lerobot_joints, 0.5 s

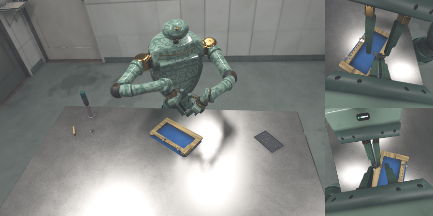R joints 99 47 -84 125 -132 80 0, 503 -94 195, 40 38 -83, 83 -54 15, 33. L joints 85 8 -65 71 -113 105 75, 516 -69 174, -32 -53 -79, -78 62 -10, 4. Torso joints 238. Base. Camera 1630 -417 1282, -74 13 -66, 26 96 -11
{"right_j1.pos": 99.4, "right_j2.pos": 46.7, "right_j3.pos": -83.6, "right_j4.pos": 124.8, "right_j5.pos": -131.8, "right_j6.pos": 79.7, "right_j7.pos": -0.4, "right_grip.pos": 30, "left_j1.pos": 85.5, "left_j2.pos": 8.0, "left_j3.pos": -64.6, "left_j4.pos": 70.6, "left_j5.pos": -113.1, "left_j6.pos": 105.2, "left_j7.pos": 75.3, "left_grip.pos": 4, "t1.pos": 237.6, "forward.pos": 0.0, "left.pos": 0.0, "turn_left.pos": 0.0}

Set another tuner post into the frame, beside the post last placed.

{"right_j1.pos": 98.4, "right_j2.pos": 45.9, "right_j3.pos": -84.0, "right_j4.pos": 123.7, "right_j5.pos": -132.3, "right_j6.pos": 79.0, "right_j7.pos": -0.4, "right_grip.pos": 30, "left_j1.pos": 85.5, "left_j2.pos": 8.0, "left_j3.pos": -64.5, "left_j4.pos": 70.7, "left_j5.pos": -113.1, "left_j6.pos": 105.2, "left_j7.pos": 75.4, "left_grip.pos": 0, "t1.pos": 237.6, "forward.pos": 0.0, "left.pos": 0.2, "turn_left.pos": 0.0}
